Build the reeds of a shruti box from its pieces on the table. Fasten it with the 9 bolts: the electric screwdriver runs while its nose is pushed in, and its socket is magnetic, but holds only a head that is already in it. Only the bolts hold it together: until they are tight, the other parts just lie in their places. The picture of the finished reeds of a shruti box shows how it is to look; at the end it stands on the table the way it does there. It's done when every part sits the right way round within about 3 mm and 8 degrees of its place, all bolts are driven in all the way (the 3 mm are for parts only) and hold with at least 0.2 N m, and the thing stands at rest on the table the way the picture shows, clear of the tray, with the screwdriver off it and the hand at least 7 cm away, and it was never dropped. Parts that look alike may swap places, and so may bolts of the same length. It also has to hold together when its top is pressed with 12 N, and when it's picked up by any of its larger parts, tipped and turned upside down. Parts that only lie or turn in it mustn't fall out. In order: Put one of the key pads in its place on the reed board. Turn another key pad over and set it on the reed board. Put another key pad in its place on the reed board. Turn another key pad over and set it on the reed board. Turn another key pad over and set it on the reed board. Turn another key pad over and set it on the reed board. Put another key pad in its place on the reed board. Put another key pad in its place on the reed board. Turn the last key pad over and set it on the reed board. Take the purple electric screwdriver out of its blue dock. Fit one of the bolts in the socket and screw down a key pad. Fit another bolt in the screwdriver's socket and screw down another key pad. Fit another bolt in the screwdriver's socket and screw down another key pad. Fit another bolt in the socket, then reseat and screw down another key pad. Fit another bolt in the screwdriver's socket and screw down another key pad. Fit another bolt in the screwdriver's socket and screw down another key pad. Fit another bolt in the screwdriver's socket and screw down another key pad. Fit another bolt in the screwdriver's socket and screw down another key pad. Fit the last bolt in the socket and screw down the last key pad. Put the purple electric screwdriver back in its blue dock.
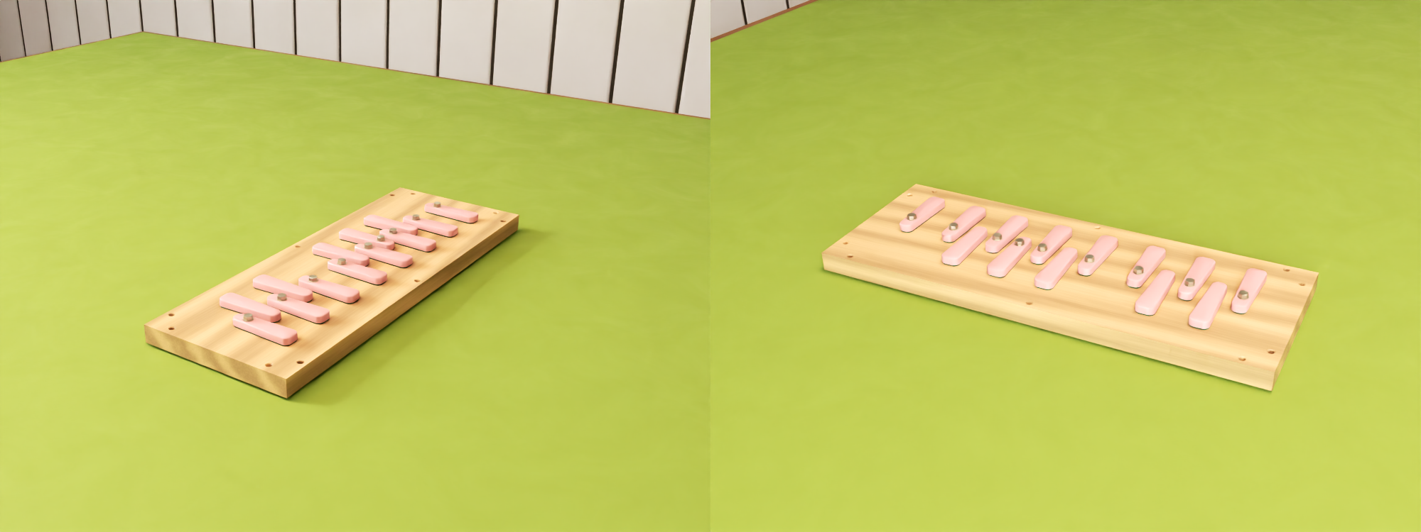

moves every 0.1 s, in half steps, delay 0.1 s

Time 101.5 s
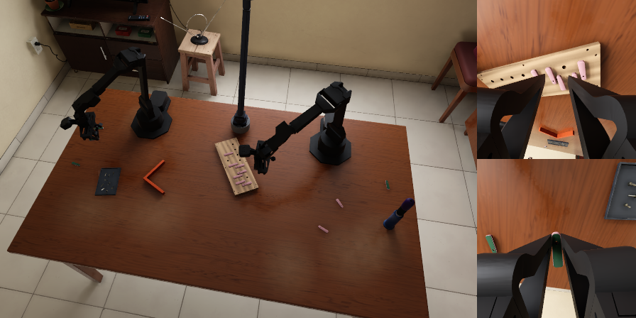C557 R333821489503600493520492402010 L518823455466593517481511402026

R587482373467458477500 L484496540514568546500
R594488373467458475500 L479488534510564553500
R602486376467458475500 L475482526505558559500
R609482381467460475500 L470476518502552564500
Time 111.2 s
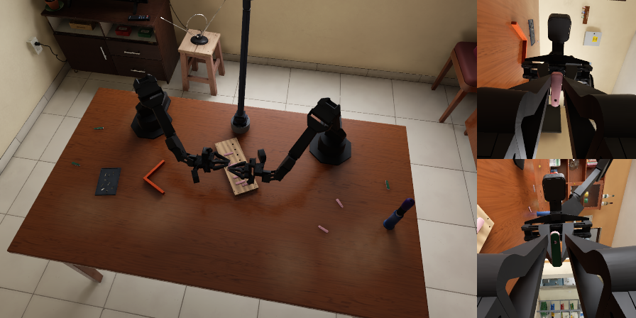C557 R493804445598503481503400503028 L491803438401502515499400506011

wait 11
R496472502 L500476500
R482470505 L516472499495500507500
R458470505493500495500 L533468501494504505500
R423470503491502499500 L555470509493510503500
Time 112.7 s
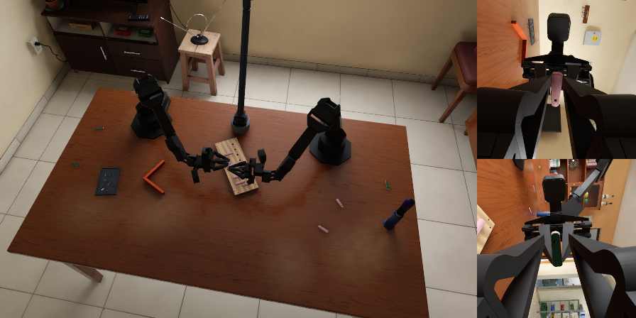C557 R492805446598503482503400502028 L492804439401502516499400506011

R392472491487504501500 L553472529491522499500
R369480471483508510500 L520486570490542490500
R359488454482510519500 L485504611486558481500
R353494445480512525500 L465512636479570474500
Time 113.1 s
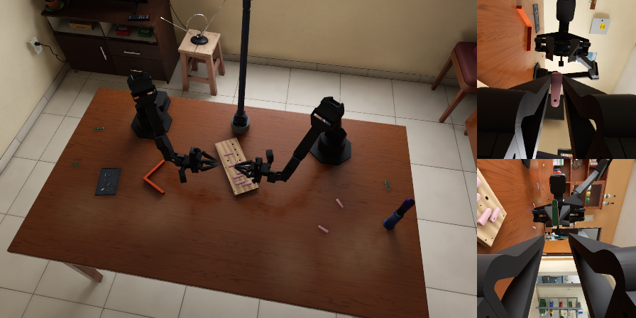C557 R474806443597508479510401507028 L497805446406509532493401509011

R351496448482512526504 L461526645475574469500
R354502455482512529500 L472536639471574465500
R354504462484512530500 L485542621466570462500
R356508469486512531500 L495546603459566457500
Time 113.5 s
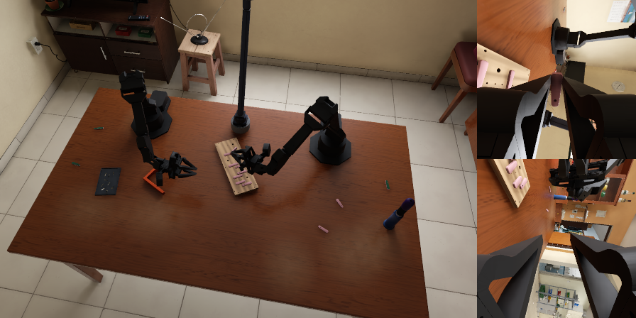C557 R451810435593522472526404513032 L493813468429533563480406527011

R356510476487512533500 L500550585452560457500
R355510485489512534500 L503552566446554458500
R353512491491512535500 L502548547441548459500
R350512499492514533503 L499542526435540460500
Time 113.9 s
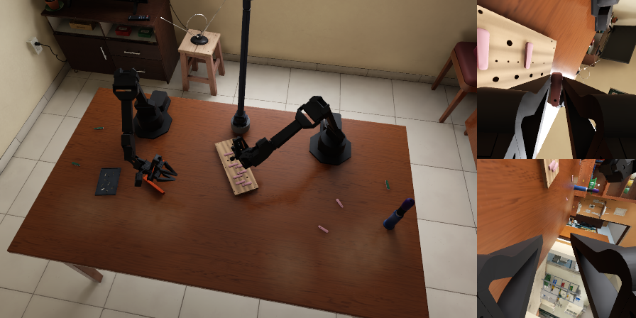C557 R428814432586537466544411514032 L494823480463564567470423557011

R350514506493514534500 L492532509427534465500
R351512512496514534496 L482522495421528470500
R351512519498514535500 L471508482418522478500
R351512526499514536500 L459492474416516484500
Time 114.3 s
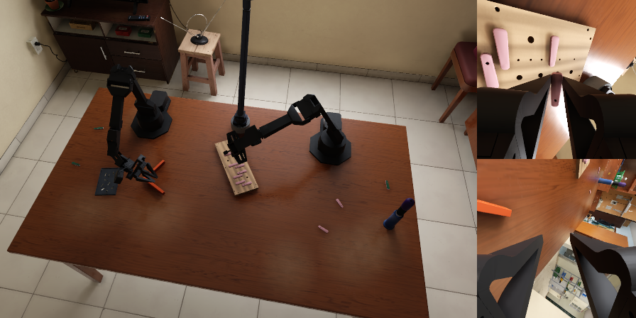C557 R405820434575552460560421510030 L493830481489591540468459585011

R351512536501514534500 L454486471424510491500
R353512547503514534500 L459500474436506497500
R358512555505514535500 L469518481456502501500
R360510562508514535500 L477526487
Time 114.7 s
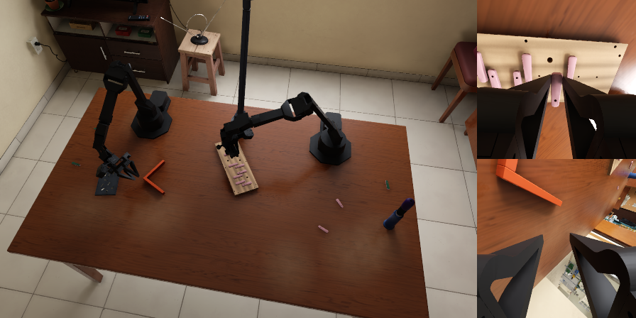C557 R382824440562566457574433503030 L488833478497600505471494595011

R364508567508514535504 L482522490
R364506571511516534500 L489512495
R367508576512516532500 L492504497497500505500
R373508582513516533497 L496498499
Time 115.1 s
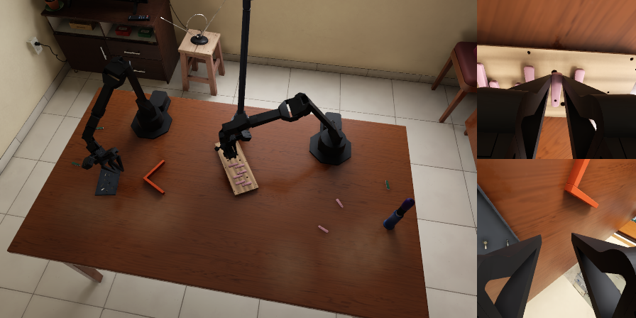C557 R361828451546579458584447492034 L487837477496600500471498596011

R377508590515516532500
R382504598517516531500
R386500606518516530500
R390496614518516530500
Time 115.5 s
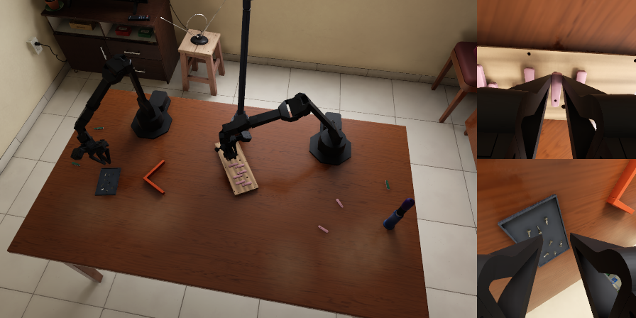C557 R342831466530589464590462481031 L487838476495600500471499596011

R397494621520516528500
R404492628522516528500
R413490634523516526505
R422490638526516525500
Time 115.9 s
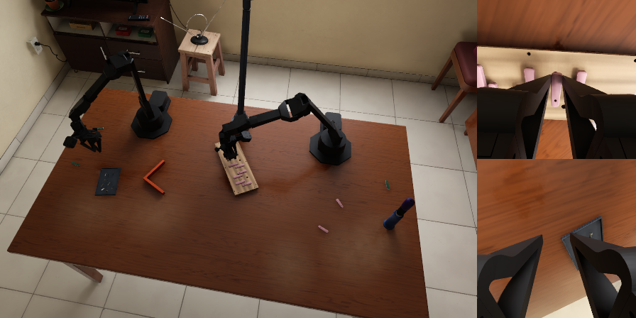C557 R327831486515595474592477469034 L487838476495600500471499596011

R430488641527516524500
R439486642527516524497
R449484635527516521500
R459484620524516519500
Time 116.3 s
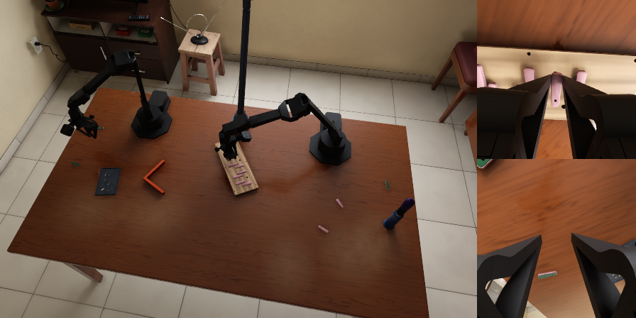C557 R317831508503599488591493460033 L487838476495600500471499596011

R469484598519512515500
R478484575514510512500
R484486552510506510500
R489486534507504507500
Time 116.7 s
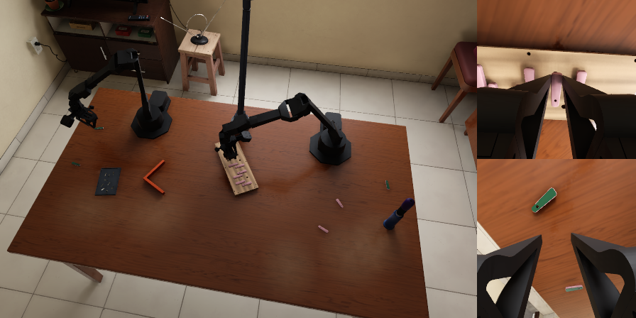C557 R313830521498600498589501454033 L487838476495600500471499596011

R492488522
hold
hold
hold
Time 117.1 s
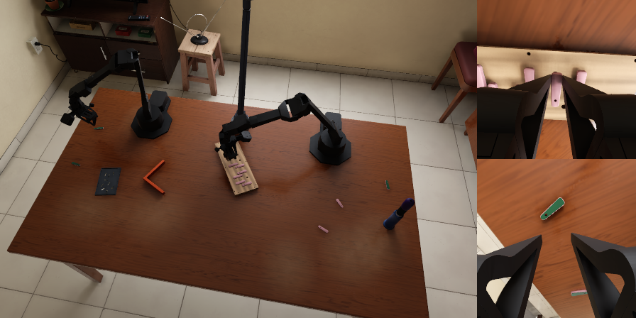C557 R313830523497600500589502454033 L487838476495600500471499596011

R495488504
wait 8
L496492499501500503500
L497500498
L496506495
L497506493501502503500
L498502492
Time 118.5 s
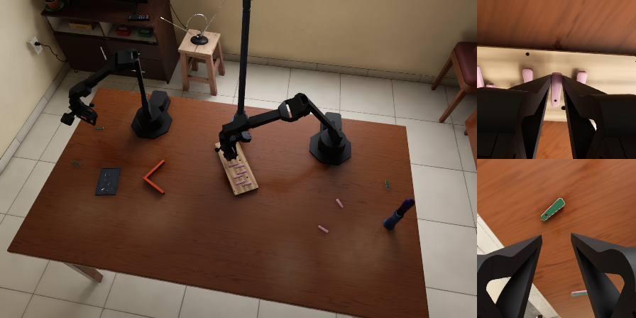C557 R313830523497600500589502454033 L487839477495600500471499596011

hold
hold
hold
L496490495
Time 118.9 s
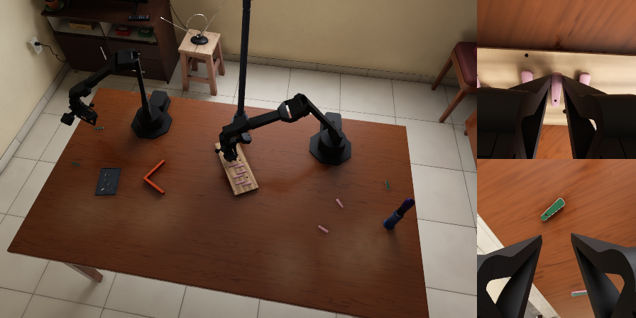C557 R313830523497600500589502454033 L487841476496600500472498596011

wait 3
L496488495501500503500
hold
L496488495
hold
L496488495
L496490495
L497492493
L497496493
L499496494
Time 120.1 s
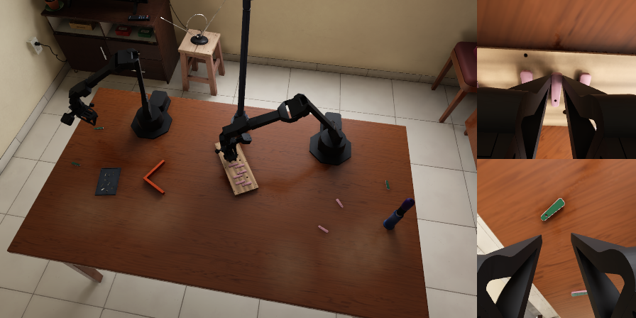C557 R313830523497600500589502454033 L487841476496600501472498596011

L497496493
L497494493
L497494493
L497496493
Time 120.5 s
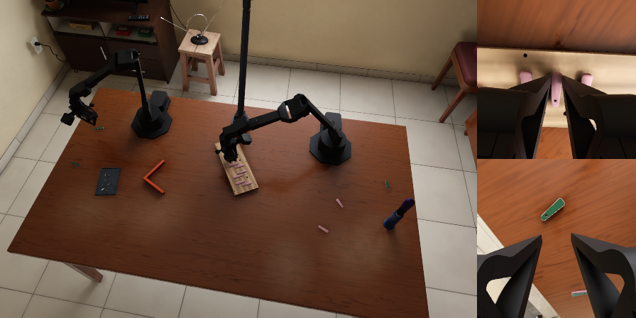C557 R313830523497600500589502454033 L487842476496600501472498596011

hold
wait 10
L497496493499500502514
L497496493499500502512
hold
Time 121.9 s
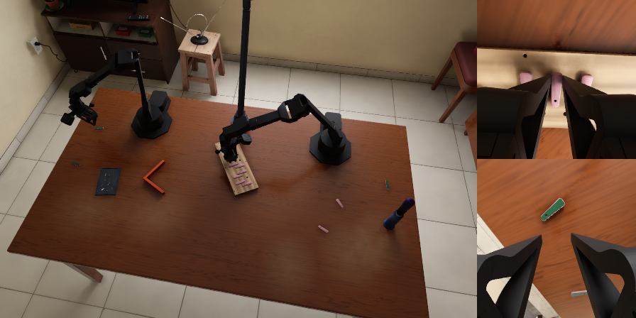C557 R313830523497600500589502454033 L487842476496600501472498596019

hold
hold
hold
hold
L498490496
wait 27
L496488495
R493488503498508506500 L495468494499500504500
R494488501497518508500 L493442493500500507505
R493492503494536508500 L503422495
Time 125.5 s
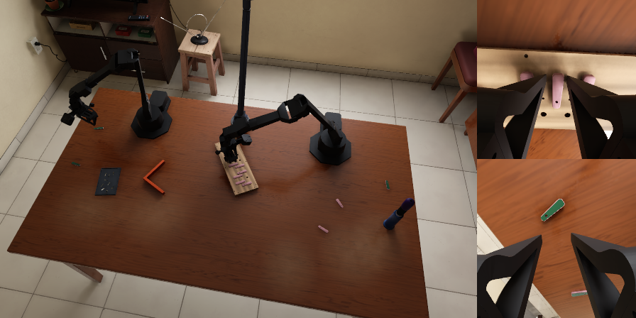C557 R313830523497600500588502452033 L488843476497600501472498596025

R493498503493554510500 L517404497499500509497
R492502504491570513500 L523400499
R492504504490582515503 L527412499
R492504504488586514500 L521432498
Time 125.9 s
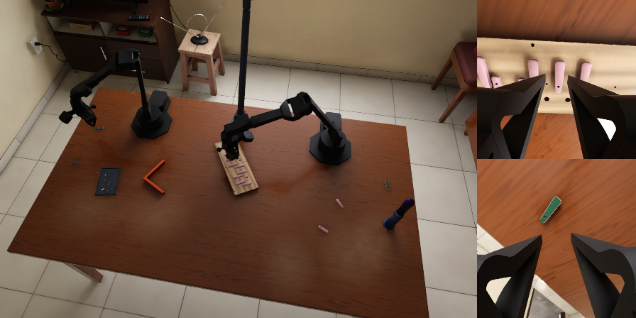C557 R313832524493600498569503428034 L491835476497600501472498596025

R492504504485588514495 L512444496
R492504504484588513500 L505452496
R492502504484588513500
R492502504482588512500
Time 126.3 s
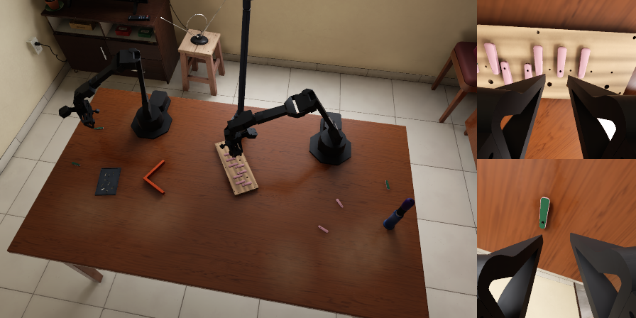C557 R312834524487599496526500403031 L494831477497600501472498596025

R491502506481588514500
R493504507479588512500
R493502507479586512503
R494500505478586511500
